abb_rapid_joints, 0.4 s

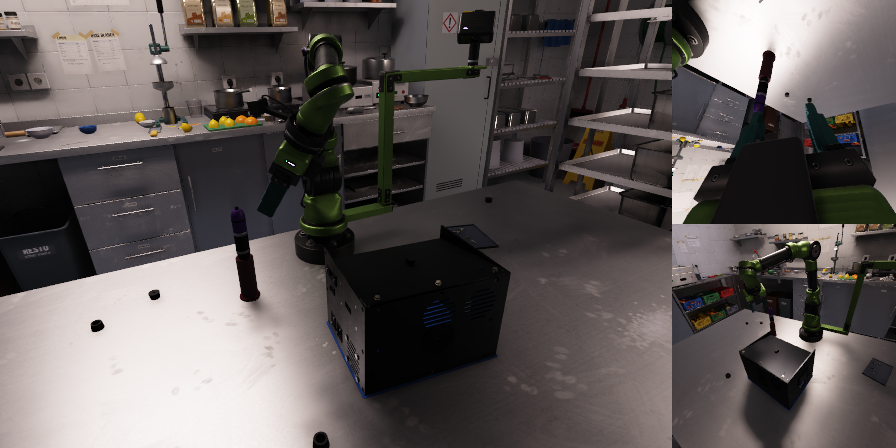R joints 0 10 -23 94 -63 115 -117, 268 -205 289, -43 -34 -84, 80 -57 -19, 60. Camera 886 -369 524, -83 38 -42, 43 90 -3
MoveAbsJ [0.1,10.2,-22.8,94.1,-63.0,114.9,-116.9], vmax, fine, tool0;
g_MoveTo 59.7;

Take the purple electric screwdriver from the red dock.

MoveAbsJ [12.0,-0.1,-30.9,101.6,-46.4,108.1,-118.6], vmax, fine, tool0;
